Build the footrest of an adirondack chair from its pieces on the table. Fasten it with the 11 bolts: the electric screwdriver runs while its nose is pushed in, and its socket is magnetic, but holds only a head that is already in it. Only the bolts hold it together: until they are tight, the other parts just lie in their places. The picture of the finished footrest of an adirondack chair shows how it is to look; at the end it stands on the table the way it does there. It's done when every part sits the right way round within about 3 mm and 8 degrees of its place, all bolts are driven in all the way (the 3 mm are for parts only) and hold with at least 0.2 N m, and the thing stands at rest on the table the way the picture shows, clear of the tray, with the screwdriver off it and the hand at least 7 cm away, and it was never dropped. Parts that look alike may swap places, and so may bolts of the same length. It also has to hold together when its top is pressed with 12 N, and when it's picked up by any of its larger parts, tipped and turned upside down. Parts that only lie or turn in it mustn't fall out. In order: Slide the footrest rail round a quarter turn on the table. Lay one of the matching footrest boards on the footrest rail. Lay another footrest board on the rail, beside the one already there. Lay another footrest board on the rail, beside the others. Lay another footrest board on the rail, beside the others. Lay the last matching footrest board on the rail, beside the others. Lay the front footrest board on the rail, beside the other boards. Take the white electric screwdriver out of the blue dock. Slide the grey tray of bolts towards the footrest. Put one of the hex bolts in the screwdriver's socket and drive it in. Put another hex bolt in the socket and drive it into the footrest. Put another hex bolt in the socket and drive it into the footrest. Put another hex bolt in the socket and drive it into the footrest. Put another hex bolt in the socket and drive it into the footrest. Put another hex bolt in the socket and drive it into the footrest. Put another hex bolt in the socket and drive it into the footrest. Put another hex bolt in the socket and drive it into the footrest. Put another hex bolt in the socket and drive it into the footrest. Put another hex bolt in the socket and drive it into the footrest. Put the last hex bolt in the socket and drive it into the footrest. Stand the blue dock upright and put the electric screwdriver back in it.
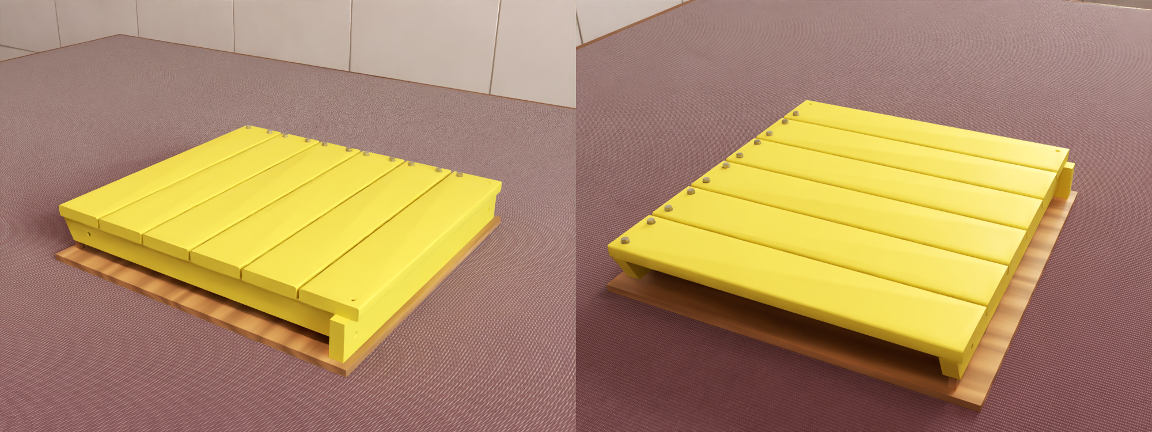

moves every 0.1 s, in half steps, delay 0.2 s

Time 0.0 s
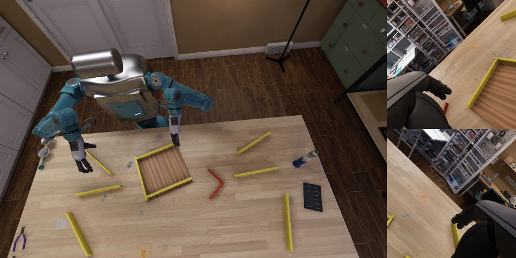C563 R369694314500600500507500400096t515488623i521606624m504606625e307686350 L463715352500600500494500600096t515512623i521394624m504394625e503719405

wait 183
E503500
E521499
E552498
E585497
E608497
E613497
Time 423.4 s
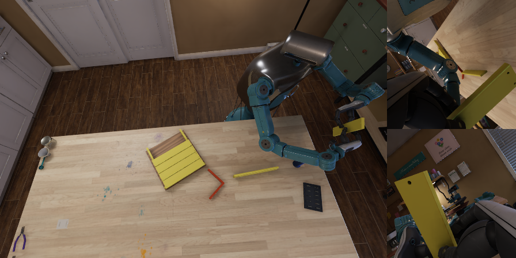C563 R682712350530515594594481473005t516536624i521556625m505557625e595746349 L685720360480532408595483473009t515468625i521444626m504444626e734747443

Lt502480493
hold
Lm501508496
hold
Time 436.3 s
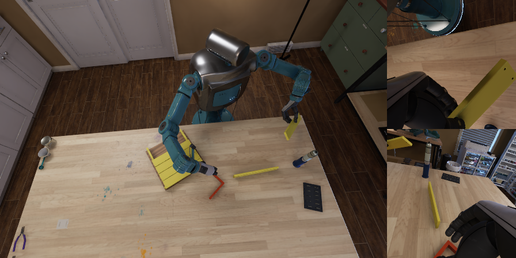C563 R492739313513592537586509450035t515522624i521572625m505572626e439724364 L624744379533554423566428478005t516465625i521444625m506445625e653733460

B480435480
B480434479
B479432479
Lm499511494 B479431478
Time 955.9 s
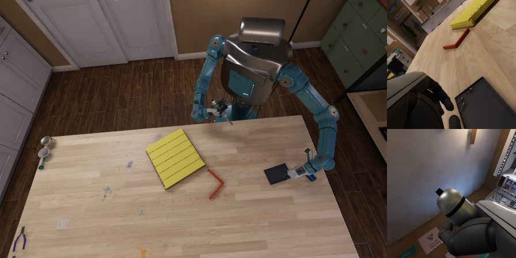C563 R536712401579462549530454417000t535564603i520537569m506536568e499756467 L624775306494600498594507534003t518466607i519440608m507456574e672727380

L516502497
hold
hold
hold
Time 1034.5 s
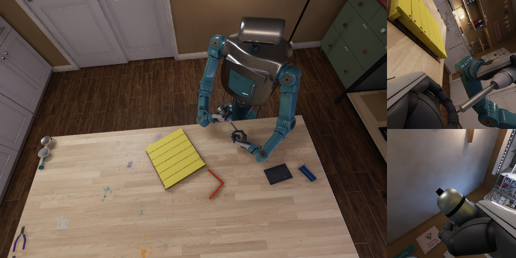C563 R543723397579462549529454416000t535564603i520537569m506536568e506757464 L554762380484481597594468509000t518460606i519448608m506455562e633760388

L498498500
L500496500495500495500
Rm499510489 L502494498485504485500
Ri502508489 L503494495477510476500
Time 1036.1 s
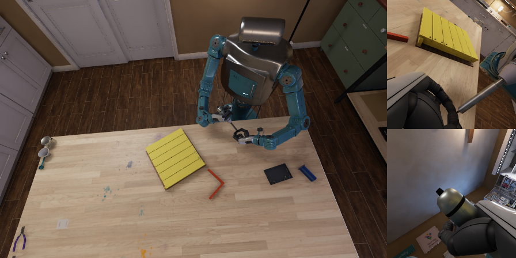C563 R543723397579462549529454416000t535564603i520537569m506536568e506757464 L554762378461536585577461551000t518459606i519447608m506455562e652753387

L502498502478470513500
L500498502478470513500
L501498504478468513500
L501498504478468513500i500505497
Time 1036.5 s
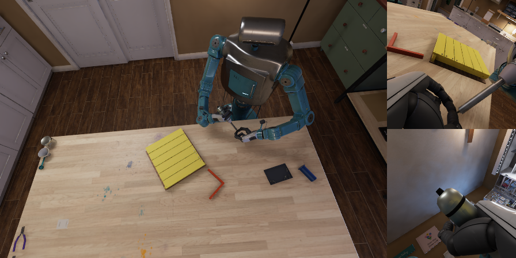C563 R543723397579462549529454416000t535564603i520537569m506536568e506757464 L554762377441545567565478573000t518459605i520447608m506455562e661754397

L501498504478468511500
L501500504478468511500
Rm500510489 L501500504478468511500
L501500504478470511500t500498500m500500502
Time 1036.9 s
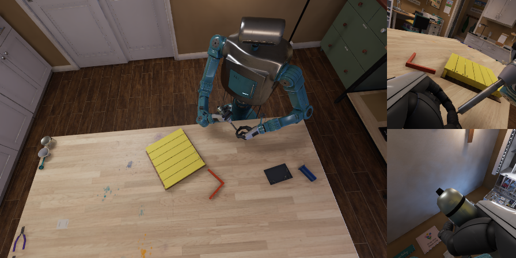C563 R543723397579462549529454416000t535564603i520537569m506536568e506757464 L553762377424548543547495588000t518458605i519448608m506455562e663759412

L501502504478470511500t500498499m500501502
L501502504482474510500t500497499
L500502502489484506500t500496498i501505497
L500500500m500499500
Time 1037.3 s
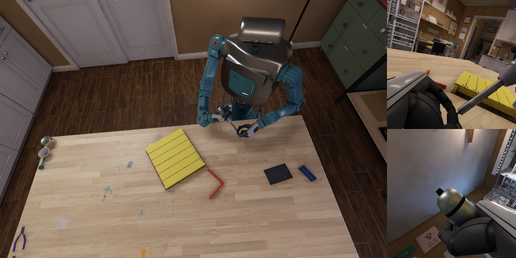C563 R543723397579462549529454416000t535564603i520537569m506536568e506757464 L553762377413546517526514596000t518458605i519449608m506456564e658764433

Lm500499499
Rm499510489
hold
Ri501508489
hold
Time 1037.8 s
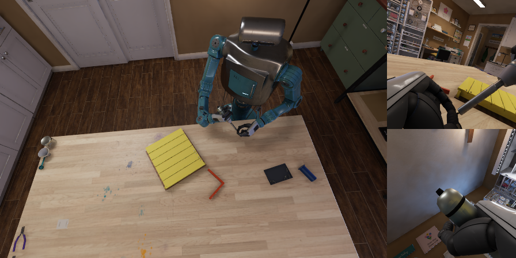C563 R543723397579462549529454416000t535564603i520537569m505536568e506757464 L553762377412546516525514596000t518458605i519449608m506455563e657764435

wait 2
Rm501510489 Lt500497499i501504498
L500502502
L504504499i501503498
L506506499
L505508497t500498499
L504506499i500503498m500500501
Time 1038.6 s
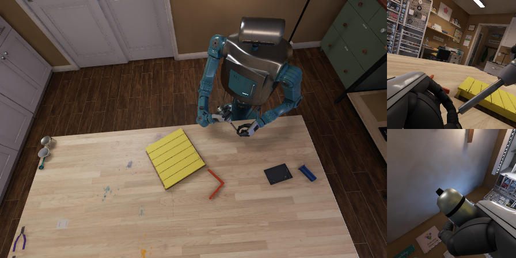C563 R543723397579462549529454416000t535564603i520537569m506536568e506757464 L554762377412546516525514596000t518458605i520449608m506455563e658764435

hold
hold
hold
Lm500501501
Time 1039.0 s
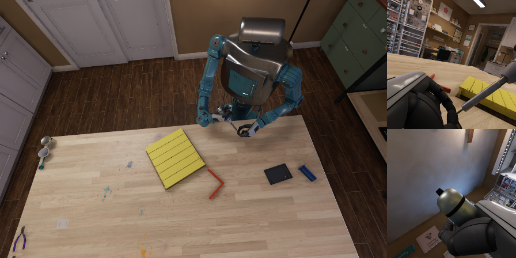C563 R543723397579462549529454416000t535564603i520537569m506536568e506757464 L554763376412546516525514596000t518458605i519449608m506456565e659763435

hold
Lm500500501
hold
hold
hold
hold
hold
hold
hold
hold
Rm500510489
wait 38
Rm499510489 Lt500501500i500500499m500500502
Lt499505501i499495500m500502504
Lt500508501i499492500m500501508
Li499493500
Rm500510489 Lm500499504
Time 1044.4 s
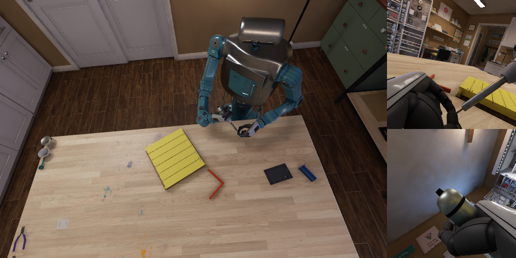C563 R543723397579462549529454416000t535564603i520537569m505536568e506757464 L554763376412546516525514596000t517461606i519446607m506457568e659763435

L502502500m500500502
R498494502i502508489m501510489 Lm500500501
R495490503 L504504497
R489484506 L505508497
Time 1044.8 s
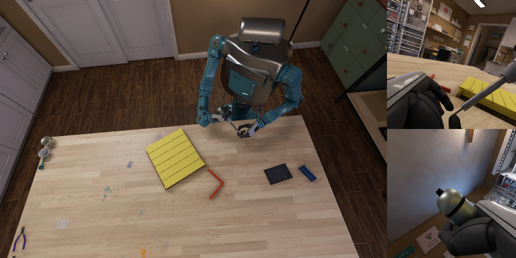C563 R543723397579462549529454416000t535564603i520537569m505536568e506757464 L554764376412546516525514596003t518466606i518440608m506457574e659763435

R483480506500502502500 L509512496
R475478499503506504500 L511514496
R467478490505510505500i501508489 L507514496
R459486482508514507500 L498510492502500498500
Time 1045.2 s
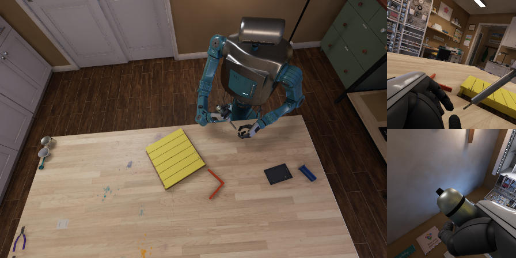C563 R541719398579462548529455416000t535564603i520537569m506536568e503757465 L556765376412546516525514596003t518466606i518440608m507457574e661762434

R455492473510520510500 L487510488503502495500
R451498461515524511500e461484510 L470508482504504491500
R447500454517528513500 L454506475507506486500
R445504450517530515500 L433506465510508481500
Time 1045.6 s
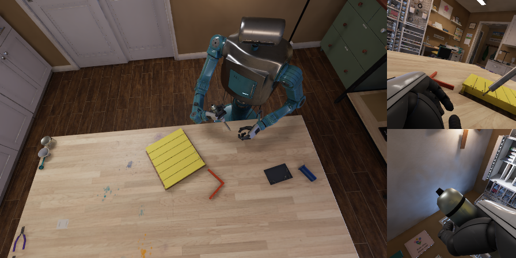C563 R532717393586464535521462410000t535564603i520537569m506536568e496754467 L555768374414547517526512596003t518466606i518440608m507457574e659764430

R447506450517530515500 L420506458512512477500
R448506447517530515500 L408508452513512475500
R448506447517530515500 L403510449515512472500
R449504449517530515500 L401508447515512472500
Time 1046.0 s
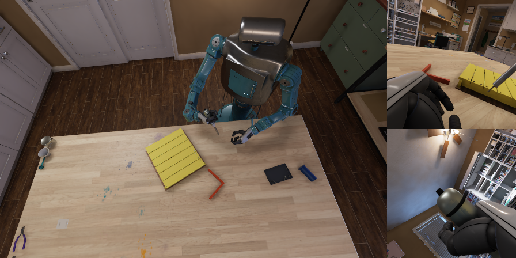C563 R521719381594469512504475403000t535564603i520537569m506536568e490750468 L540770366423557527534501594003t518466606i518440608m507457574e640769412

R451502449520530516500 L403506445515512472500
R451502449520532516500e464470503 L405506446513512473500
R451504449517532515500 L409506454513512475500
R451504449517530515500i501508489 L421504463510510480500e414436432
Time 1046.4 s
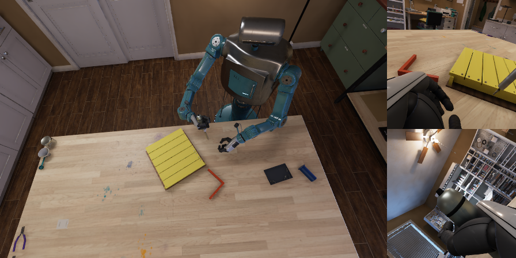C563 R511720369597479488486488402000t535564603i520537569m506536568e484745468 L520772356438567541540483590003t518466606i518440608m507457574e615763392

R455504450517530515500 L438504468509508484500e440436439
R460508453517528515500 L458504474506504489500e460448455
R465516460515522513500 L472504485503502493500
R473524469512518510500 L487502495
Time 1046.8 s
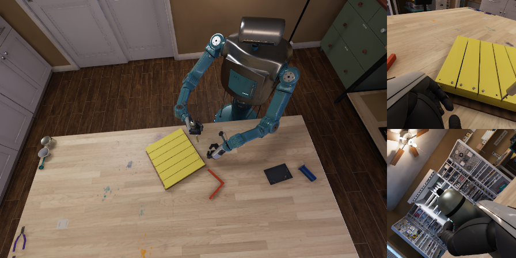C563 R500722358594491466465498406000t535564603i520537569m506537568e479739466 L505774348452572550543470585003t518466606i518440608m507457574e600750379

R483530477508514507500
R491532486505508505500m499510489
R497530495
R498522500
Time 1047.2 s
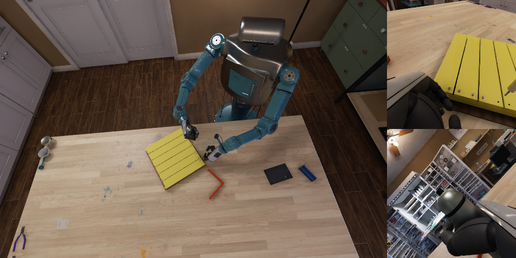C563 R495727351589499455455502411000t535564603i520537569m506537568e479738464 L503774347453572551543468584003t518466606i518440608m507457574e599748379

R500514500
hold
Rm501510489
hold
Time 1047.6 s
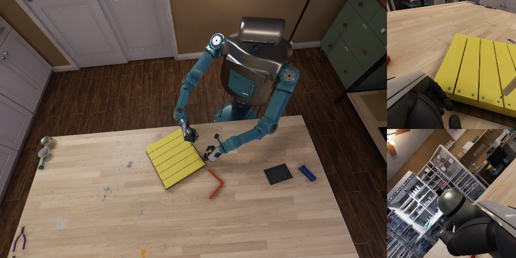C563 R495732351589499454454503411000t535564603i520537569m505537568e481739464 L503774347453572551543469585003t518466606i518440608m507457574e599748379

R500498502503500504500
hold
R500498500500500502500
hold
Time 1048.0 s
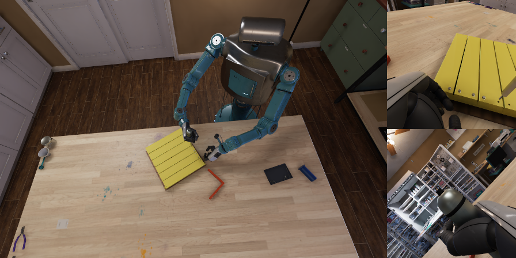C563 R495732351589500454454503411000t535564603i520537569m506537568e480738464 L503774347453572551543469585003t518466606i518440608m507457574e599748379

hold
hold
hold
hold
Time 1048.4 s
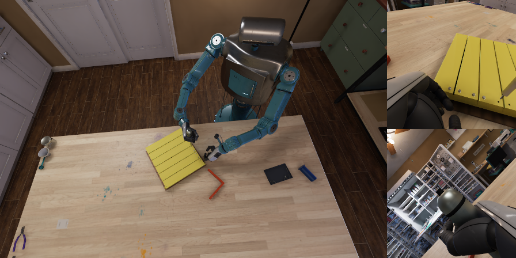C563 R495732351589500454454503411000t535564603i520537569m506537568e480739464 L503774347453572551543469585003t518466606i518440608m507457574e599748379

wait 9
Rm500510489
hold
hold
hold
hold
hold
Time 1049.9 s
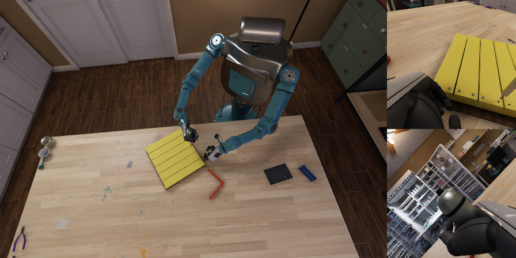C563 R495732351589500454454503411000t535564603i520537569m505537568e480739464 L503774347453572551543469585003t518466606i518440608m507457574e599748379

hold
hold
hold
hold
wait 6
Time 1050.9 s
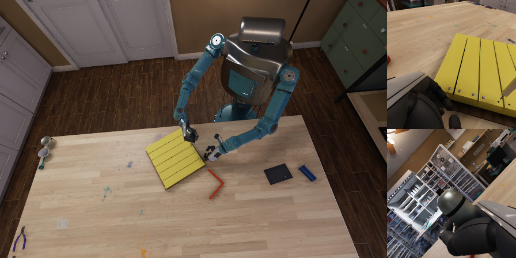C563 R495732351589500454454503411000t535564603i520537569m505537568e480739464 L503774347453572551543469585003t518466606i518440608m507457574e599748379

hold
hold
hold
hold
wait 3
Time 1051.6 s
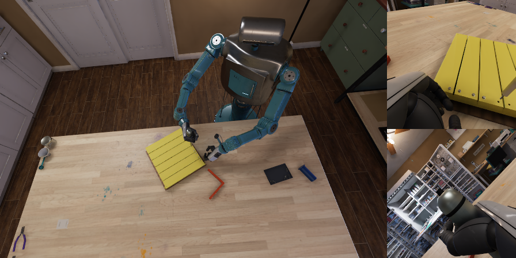C563 R495732351589500454454503411000t535564603i520537569m505537568e480739464 L503774347453572551543469585003t518466606i518440608m507457574e599748379

hold
hold
Rm499510489
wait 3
Rm500510489
hold
Rm501510489
hold
hold
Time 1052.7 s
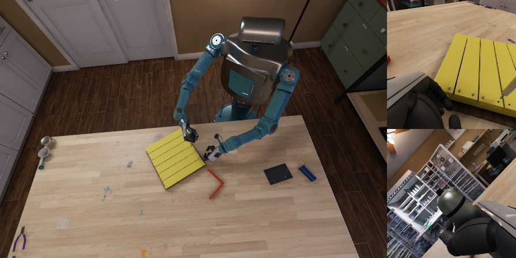C563 R495732351589500454454503411000t535564603i520537569m506537568e480739464 L503774347453572551543469585003t518466606i518440608m507457574e599748379

hold
hold
hold
hold
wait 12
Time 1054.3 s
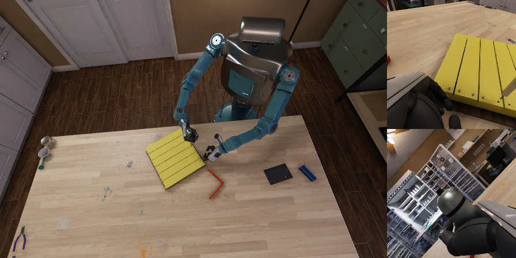C563 R495732351589500454454503411000t535564603i520537569m506537568e480739464 L503774347453572551543469585003t518466606i518440608m507457574e599748379

hold
hold
hold
hold
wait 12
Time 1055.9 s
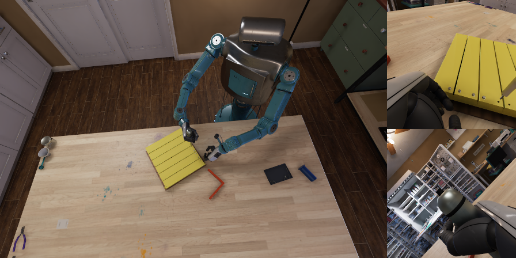C563 R495732351589500454454503411000t535564603i520537569m506537568e480739464 L503774347453572551543469585003t518466606i518440608m507457574e599748379

hold
hold
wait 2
Rm499510489
hold
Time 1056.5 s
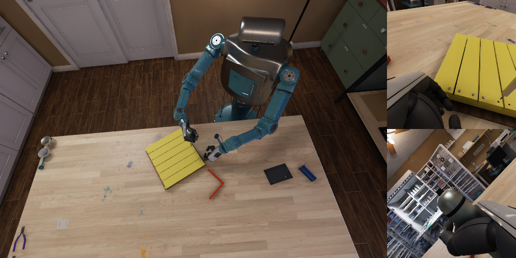C563 R495732351589500454454503411000t535564603i520537569m505537568e480739464 L503774347453572551543469585003t518466606i518440608m507457574e599748379

hold
hold
Rm500510489
hold
Rm501510489
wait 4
